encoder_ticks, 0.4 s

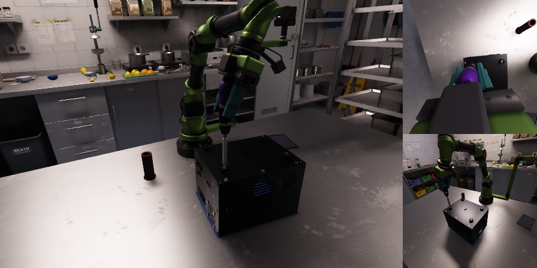R joints 9 25 10 59 -68 120 48, 455 -110 352, -1 -40 -92, -100 4 -1, 34. Camera 886 -369 524, -83 38 -42, 43 90 -3
2148,2328,2158,2714,1272,3408,2599,34

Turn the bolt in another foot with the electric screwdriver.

2151,2328,2162,2727,1282,3388,2615,0
